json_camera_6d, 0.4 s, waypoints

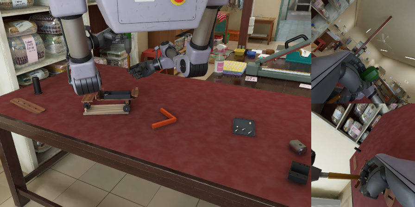R -136 -157 1318, -76 41 -50, -55 -1 83, 0, tips 15 39 108, 21 51 109, 5 44 68, -12 41 60, -27 39 54. L -136 -316 1211, 100 6 -6, -8 61 -79, 25, tips 15 -25 125, 22 -65 126, 5 -65 126, -12 -66 121, -31 -59 109. Base. Camera 1391, -1 -90 -43
{"right": {"position": [-0.136, -0.157, 1.318], "rotation": [-0.332, -0.913, -0.237, -0.554, -0.015, 0.832], "gripper": 0.000, "thumb": [0.015, 0.039, 0.108], "index": [0.021, 0.051, 0.109], "middle": [0.005, 0.044, 0.068], "ring": [-0.012, 0.041, 0.060], "little": [-0.027, 0.039, 0.054]}, "left": {"position": [-0.136, -0.316, 1.211], "rotation": [0.011, -0.789, -0.614, -0.082, 0.612, -0.787], "gripper": 0.025, "thumb": [0.015, -0.025, 0.125], "index": [0.022, -0.065, 0.126], "middle": [0.005, -0.065, 0.126], "ring": [-0.012, -0.066, 0.121], "little": [-0.031, -0.059, 0.109]}, "base": [0.000, 0.000, 0.000]}

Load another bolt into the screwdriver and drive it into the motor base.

{"right": {"position": [-0.134, -0.159, 1.320], "rotation": [-0.463, -0.830, -0.311, -0.482, -0.059, 0.874], "gripper": 0.000, "thumb": [0.017, 0.042, 0.107], "index": [0.021, 0.047, 0.106], "middle": [0.005, 0.044, 0.067], "ring": [-0.012, 0.041, 0.060], "little": [-0.027, 0.039, 0.055]}, "left": {"position": [-0.136, -0.317, 1.211], "rotation": [0.010, -0.788, -0.615, -0.082, 0.613, -0.786], "gripper": 0.010, "thumb": [0.019, -0.060, 0.112], "index": [0.021, -0.044, 0.118], "middle": [0.005, -0.056, 0.122], "ring": [-0.014, -0.062, 0.121], "little": [-0.033, -0.059, 0.109]}, "base": [0.000, 0.000, 0.000]}
